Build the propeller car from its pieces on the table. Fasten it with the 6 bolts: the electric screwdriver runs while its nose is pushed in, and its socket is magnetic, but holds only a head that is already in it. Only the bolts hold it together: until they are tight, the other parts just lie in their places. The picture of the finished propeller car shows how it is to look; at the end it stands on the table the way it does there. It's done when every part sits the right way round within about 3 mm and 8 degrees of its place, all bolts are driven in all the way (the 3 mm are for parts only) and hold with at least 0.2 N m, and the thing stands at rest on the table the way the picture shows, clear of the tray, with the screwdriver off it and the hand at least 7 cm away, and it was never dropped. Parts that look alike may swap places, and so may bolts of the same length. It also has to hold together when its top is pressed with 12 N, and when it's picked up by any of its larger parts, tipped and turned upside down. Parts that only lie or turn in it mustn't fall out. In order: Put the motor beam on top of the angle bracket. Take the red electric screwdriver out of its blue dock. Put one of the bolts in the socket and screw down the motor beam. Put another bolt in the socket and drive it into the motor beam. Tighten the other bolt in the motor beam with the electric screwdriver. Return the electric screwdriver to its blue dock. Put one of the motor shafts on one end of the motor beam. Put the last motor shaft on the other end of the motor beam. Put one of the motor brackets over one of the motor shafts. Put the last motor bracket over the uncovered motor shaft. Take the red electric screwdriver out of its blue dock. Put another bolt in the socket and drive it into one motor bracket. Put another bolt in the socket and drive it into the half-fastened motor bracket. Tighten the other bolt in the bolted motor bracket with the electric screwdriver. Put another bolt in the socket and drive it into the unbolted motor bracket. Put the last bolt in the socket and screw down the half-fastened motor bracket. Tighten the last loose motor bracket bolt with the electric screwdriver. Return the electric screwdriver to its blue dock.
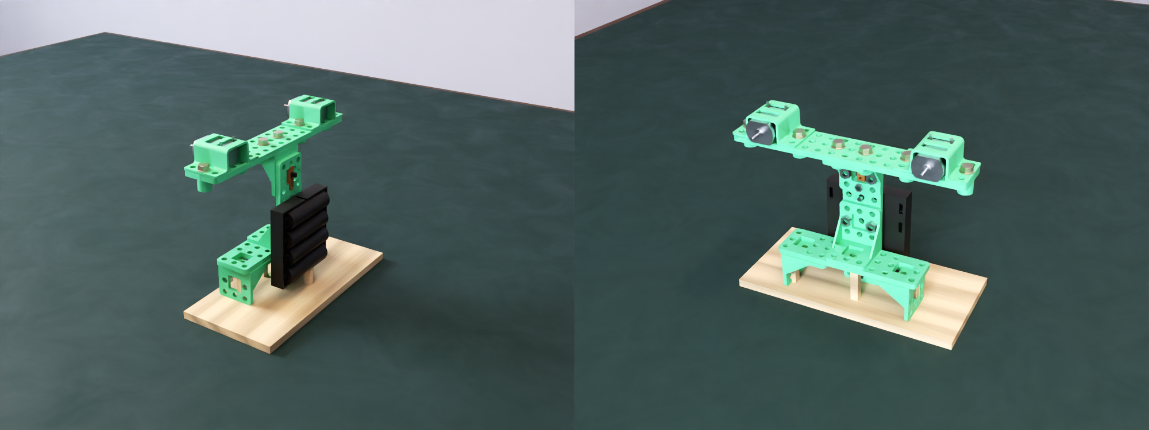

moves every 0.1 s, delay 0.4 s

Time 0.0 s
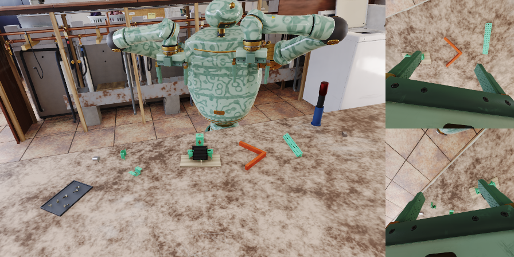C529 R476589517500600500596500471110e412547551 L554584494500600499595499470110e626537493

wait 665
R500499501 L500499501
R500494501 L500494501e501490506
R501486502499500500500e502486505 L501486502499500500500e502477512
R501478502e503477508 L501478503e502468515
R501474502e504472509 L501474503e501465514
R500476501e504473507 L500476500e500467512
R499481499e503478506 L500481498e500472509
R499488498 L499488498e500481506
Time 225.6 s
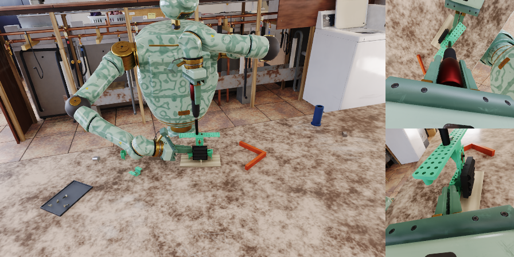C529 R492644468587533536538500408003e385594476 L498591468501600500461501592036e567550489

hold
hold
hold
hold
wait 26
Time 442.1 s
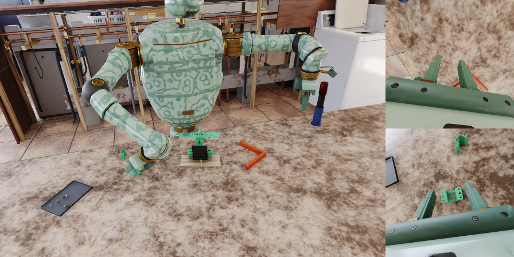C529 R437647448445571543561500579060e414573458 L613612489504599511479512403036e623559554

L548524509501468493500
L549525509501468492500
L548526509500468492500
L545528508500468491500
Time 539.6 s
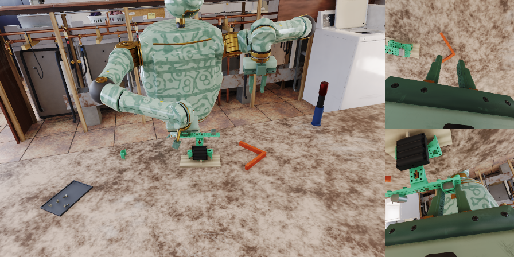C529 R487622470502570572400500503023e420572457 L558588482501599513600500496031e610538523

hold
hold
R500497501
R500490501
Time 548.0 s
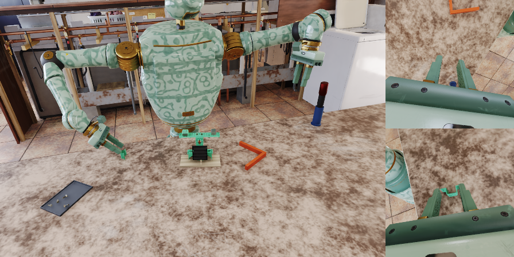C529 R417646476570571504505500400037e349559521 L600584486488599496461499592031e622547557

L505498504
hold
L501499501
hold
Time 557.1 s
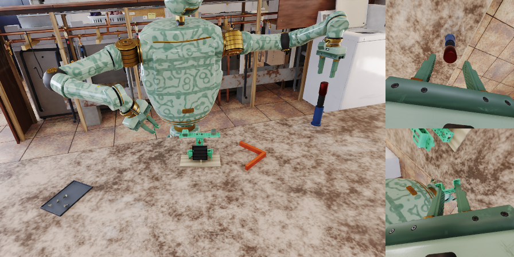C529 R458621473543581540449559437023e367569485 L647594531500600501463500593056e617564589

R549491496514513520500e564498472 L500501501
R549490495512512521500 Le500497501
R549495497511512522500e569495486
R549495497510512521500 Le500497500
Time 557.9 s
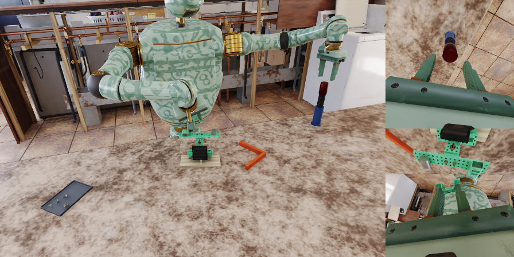C529 R500610470514576564405529487023e420566457 L649596532501600501463500593056e616564592

R505514499501503507500
R501508500500502503500 L499499500
hold
R499500500500500500500
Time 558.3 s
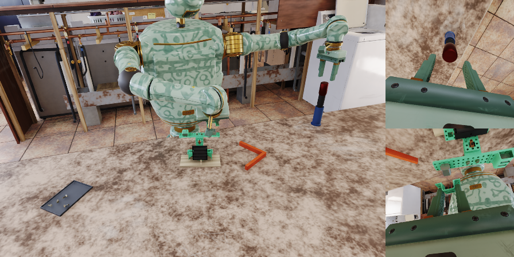C529 R515613469504571571400505501023e446565459 L649596532501600501463500593056e616563592

hold
hold
hold
hold
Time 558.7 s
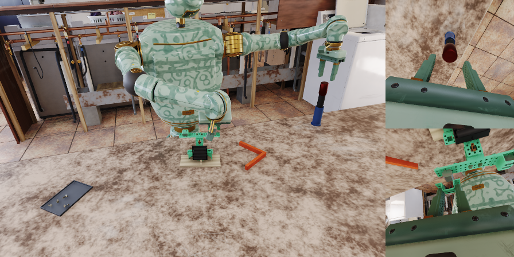C529 R515615469503571571400500503023e450566460 L648596532501600501463500593056e616563592

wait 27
R499500500
R499504500
R499508500501500500500
R499510500
R499510500500500501500
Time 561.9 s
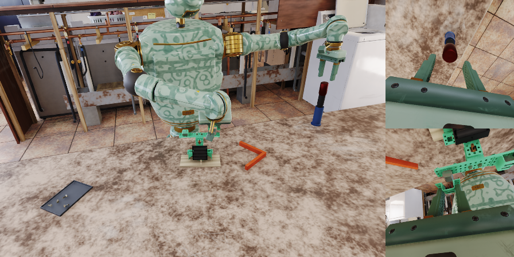C529 R515615469502570571400500503023e450566460 L648596532501600501463500593056e616563592

R499509500
R499507501
R500505501
R500503500
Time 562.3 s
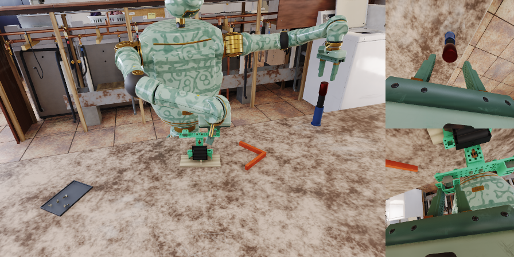C529 R515619469502570572400500503023e450568460 L649596532501600501463500593056e616563592

hold
hold
hold
hold
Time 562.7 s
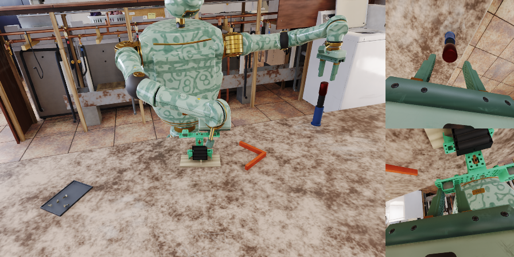C529 R515622469502570572400499503023e451570461 L648596532501600501463500593056e616563592

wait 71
R500501500500500500514
R500501500500500500512
hold
hold
hold
hold
R500497501
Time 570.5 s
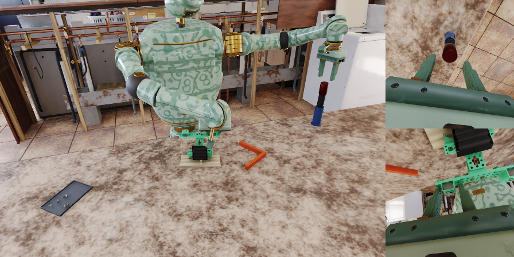C529 R515622469502570572400499503035e451570461 L648596532501600501463500593056e616563592

R500490501
R499485500
R496483499499498498500
R490485497498496496483
R479489493497493493500
R468494488495490491500
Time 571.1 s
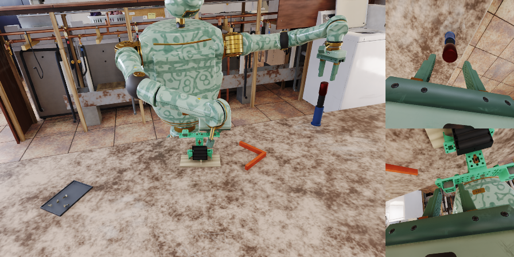C529 R515621469502570571400499503035e451569461 L649596532501600501463500593056e616563592

R458499484493487489500
R452503482492484487500
R451506481492482487500
R450507482492482487500
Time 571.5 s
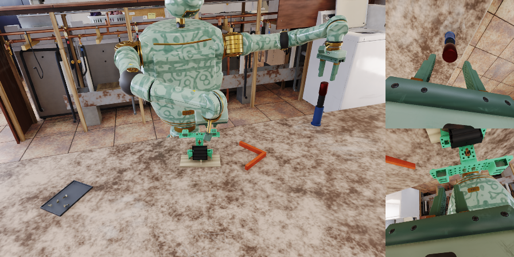C529 R510615467502572569400505497018e445565459 L649596532501600501463500593056e616563592

R449508481492482488500
R448508481492481489500
R449508481492481489500
R449509481492481490500
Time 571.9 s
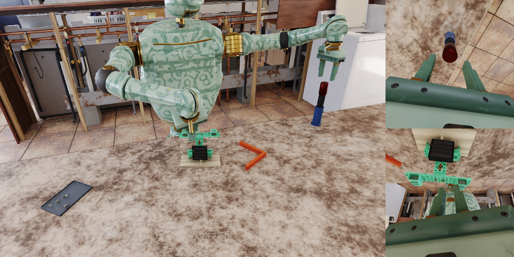C529 R491616459501579561406522474018e426561456 L648596532501600501463500593056e616563592

R449511481492480491500
R450511481492480491500
R450510480492480491500
R450510479492480492500
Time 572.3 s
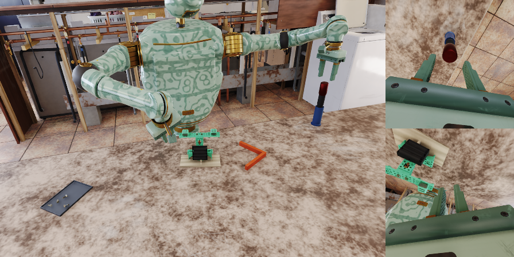C529 R469620451501586551422533446018e407559459 L648596532501600501463500593056e616563592

R451512480492479493500
R452514480491479493500
R452514481491479494500
R451513483492479495500
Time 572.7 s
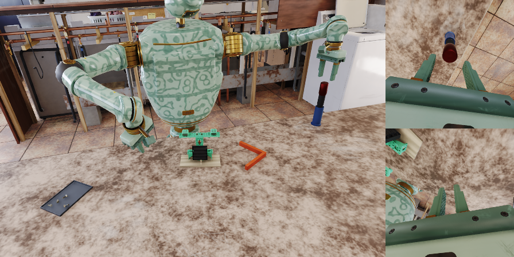C529 R447625442501591540447535423018e391557464 L648596532501600501463500593056e616563592

R450513482492479495500
R450514480492479496500
R451515480491478497500
R452516481491478497500
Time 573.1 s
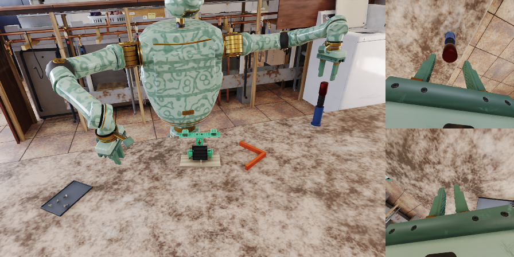C529 R426631434500596529478528407018e380557471 L648596532501600501463500593056e616563592

R452517481492478497500
R454518482492479498500
R459519484492481499500
R466519486493483500500
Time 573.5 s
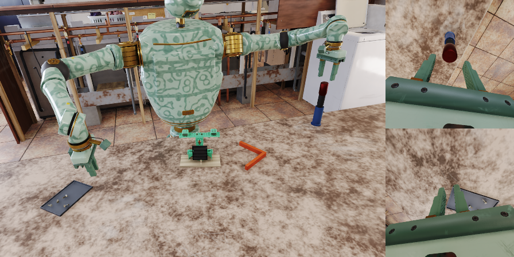C529 R405637425500599517511517402018e373559477 L648596532501600501463500593056e616563592

R477517490495487500500
R488513495497492500500
R495507498498496500500
hold
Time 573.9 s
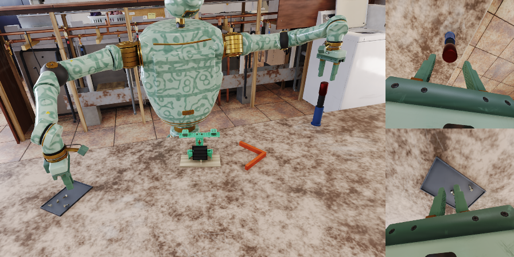C529 R385645417500600505541505409018e369563481 L648596532501600501463500593056e616563592

hold
hold
hold
hold
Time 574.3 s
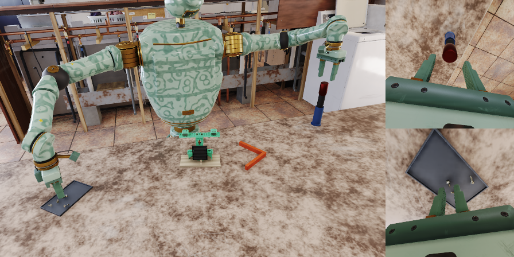C529 R378650415500600500553500415018e369566481 L648596532501600501463500593056e616563592

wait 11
L500504500
L500511501e498499503
L500519501
L499525500e497500506
L500529500
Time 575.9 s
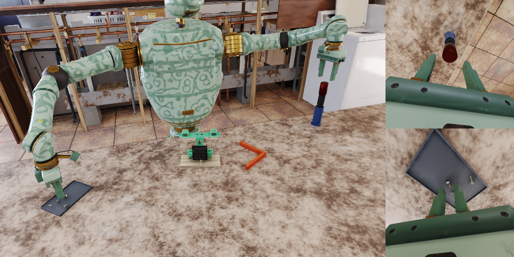C529 R378650414500600500553500415018e369566481 L648596532501600501463500593056e616563592

L500531502
L500527502
L500520501
L500515501
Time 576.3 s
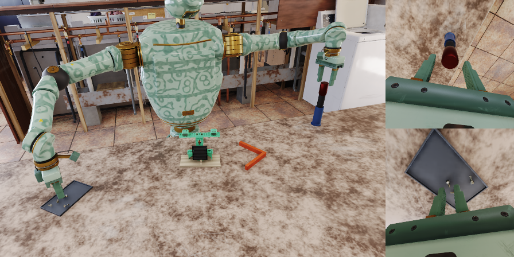C529 R378650414500600500553500415018e369566481 L648604532501600501463499593056e615563593

L500511501
L500506501e499505500
Re501498499 L500502500
Le500502500
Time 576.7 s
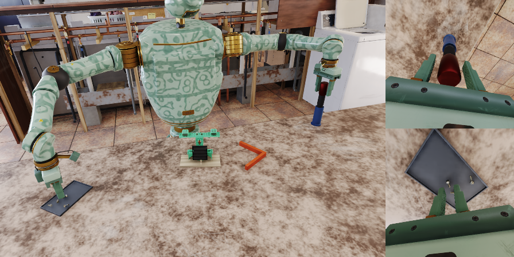C529 R379650414500600500553500415018e369566481 L648616532501600501463499593056e614565595

L500499500500500500460
L500500501500500500460
L500499500500500500460
L499500501500500500465
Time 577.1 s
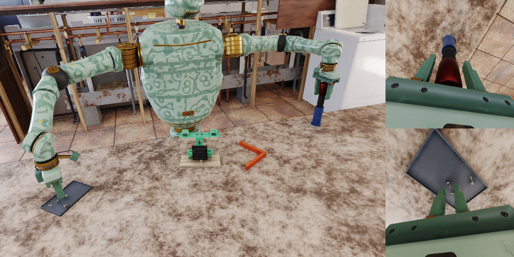C529 R378651415500600500553500415018e369566481 L648619533501600501463500593056e614566595

hold
hold
hold
hold
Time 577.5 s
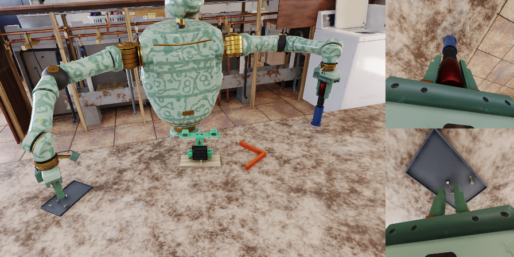C529 R378651414500600500553500415018e369566481 L649619532501600501463500593036e614567595

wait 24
R500501500500500500497
R500506501500499500509
R500508501500498500497
R500508501500498500500
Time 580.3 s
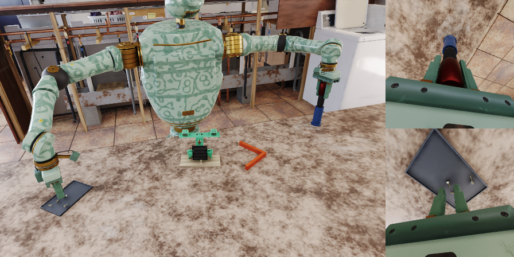C529 R378650414500600500553500415018e369566481 L649619532502600500463500593036e614567595

R500506500
R500504500500499500497
hold
R499500501
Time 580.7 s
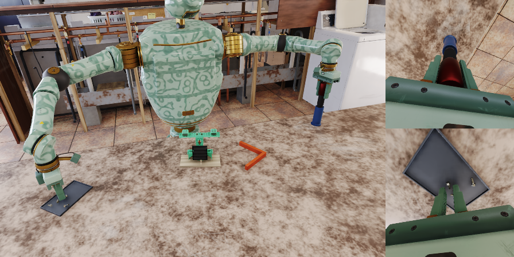C529 R379653415500600500555500416012e370567481 L649619532502600500463500593036e614567595

R499500501500500500497
hold
hold
hold
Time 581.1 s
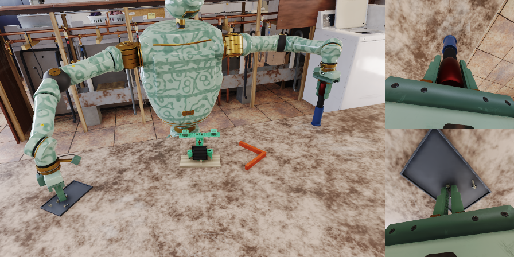C529 R379655414500600500556500417008e370568480 L649619532502600500463500593036e614567595

hold
R500500500499500500496
hold
hold
R500500501500500500509
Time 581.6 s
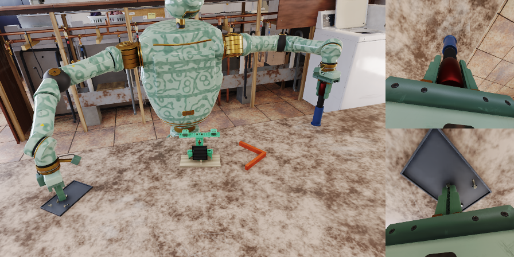C529 R378655415500600500556500417003e370568480 L649619532502600500463500593036e614567595

hold
hold
hold
hold
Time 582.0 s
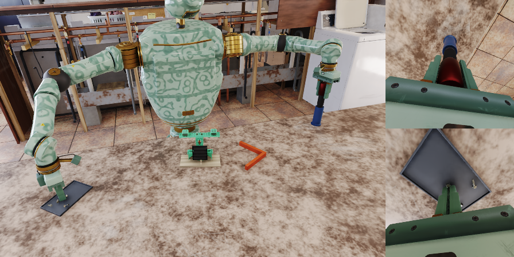C529 R379655415500600499556500417003e370568480 L649619532502600500463500593036e614567595

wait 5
R499497500500500500490 L499496501
R499490500 L500489501
R501482501500501499500 L500479500
R505479502501501497500 L499468500
R512478504502502492500 L499463500
R524477508502504487500 L501462500e503492494
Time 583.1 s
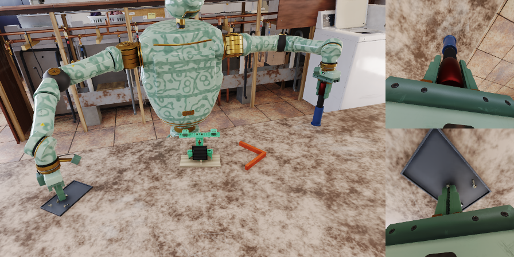C529 R379654415500600499556500417003e370567481 L648618532501600501463500593036e614567595

R535477513503505484500e492493510 L501464500
R545478516504506481500 L500468500
R550479517505507478500 L496473498
R552483518506506478500 L487481494
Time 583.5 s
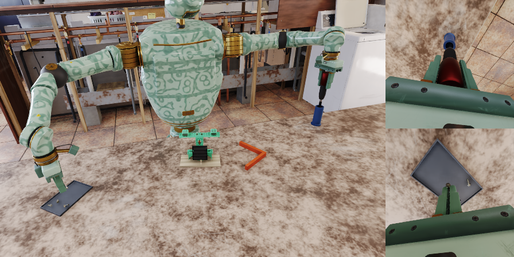C529 R382645416508600501553496415003e368564483 L648605532501600501463500593036e614563595

R552483517506506478500 L477484487e501490497
R552482517506506478500 L466486482
R552482518507506478500 L458487480
R554483517508505478500 L455487480
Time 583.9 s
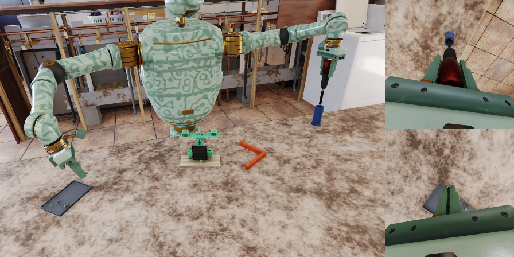C529 R402635422535593504543488410002e364562487 L647592532501600501463500593036e615558593

R555483517508505478500 L455488479
R554483518508505478500e501506499 L455490478
R552484519508504479500 L455490479
R550485518508504479500 L455490480
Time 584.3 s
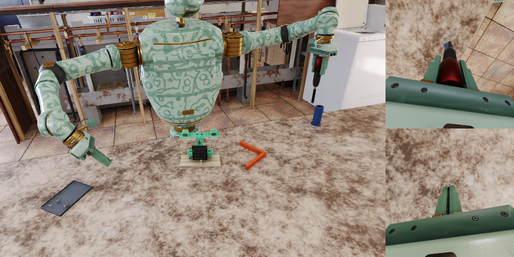C529 R425628430563577508531485406002e362564490 L632587524502600501463500593036e616555590

R550487519509504478500 L455491479
R550489519509503478500 L455492478
R547493517508503480500 L456493477
R542498514508502483500 L456493476
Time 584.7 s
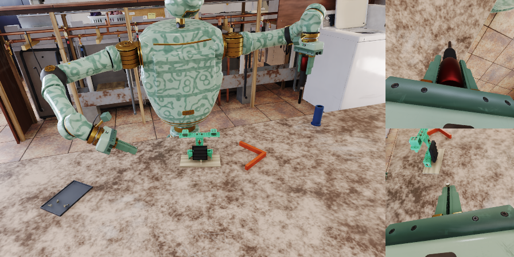C529 R448621437584554512521489403002e363567489 L613582515502600501463500593036e619556582

R533503511507501486500 L455492477
R521507507505501489500e512519495 L455493479e497492452
R510507504503501493500 L455493479e493487455
R503504502e503506499 L455492479e490486453
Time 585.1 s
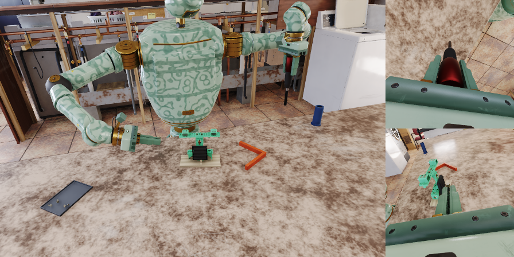C529 R468618444596525513514496401002e367576486 L593580505502600501463500593036e622556566

L455493479
L456495477e482490451
L455493476
L455494478
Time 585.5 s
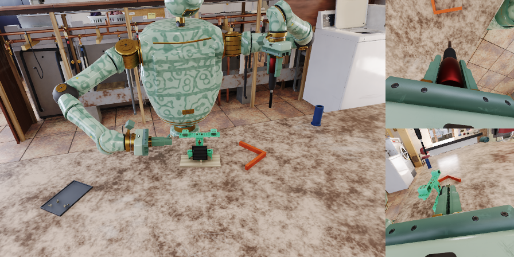C529 R476620447599511513513500401002e372584484 L574577495502600500463500593036e621553545

R500500501 L454495479
L455495478e468490460
L455495478
L455495479
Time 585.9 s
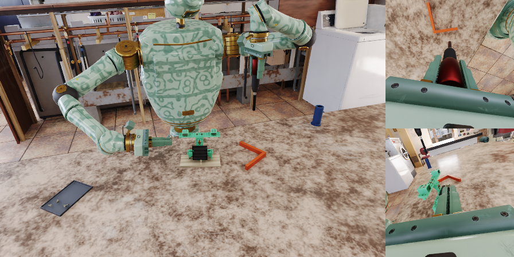C529 R476620447599511513513501401002e372585484 L555575486502600500463500593036e613548523

L455497479
L455497478
L455497478
L455497478
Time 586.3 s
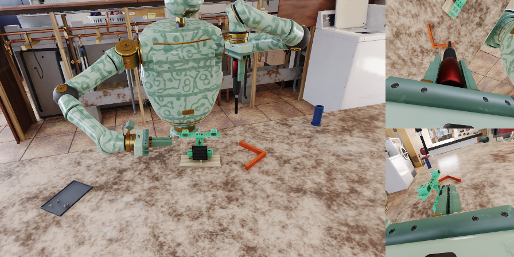C529 R476620447599511513513501401002e372584484 L535574477502600500463500593036e599545506

L455498478
L455499477
L455499477e454498486
L455500477
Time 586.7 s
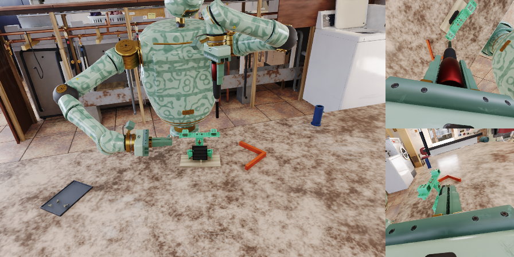C529 R476620447599511513513501401002e372584484 L516573468502600501463500593036e582542493

L456501479
L460503481
L467506484
L478508489
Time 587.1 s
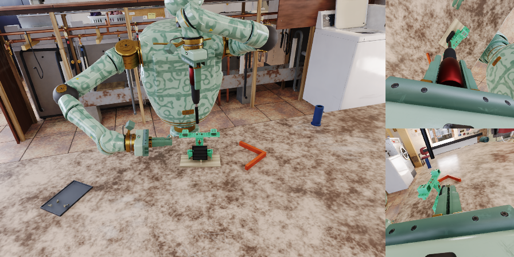C529 R476620447599511513513501401002e372584484 L496573458502600501463500593036e563540486

L488507493
L496503496
hold
hold
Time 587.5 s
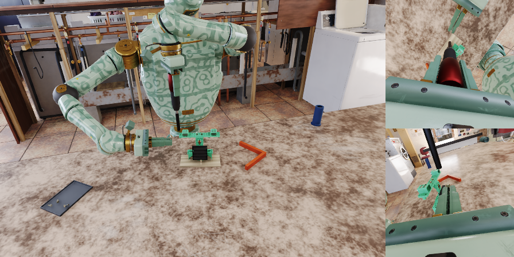C529 R476620447599511513513501401002e372584484 L480576451502600500463500593036e544539484

hold
hold
hold
hold
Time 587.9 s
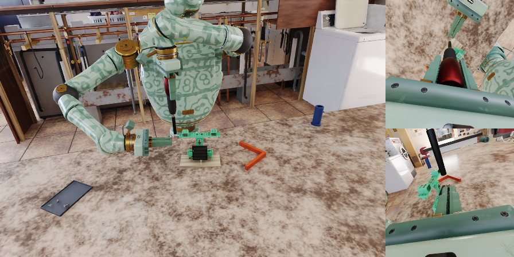C529 R476620447599511513513501401002e372584484 L478577449502600500463501593036e540540484

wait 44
L496499500
L491500499
L489502498
L490505498
L495505498
L498504500
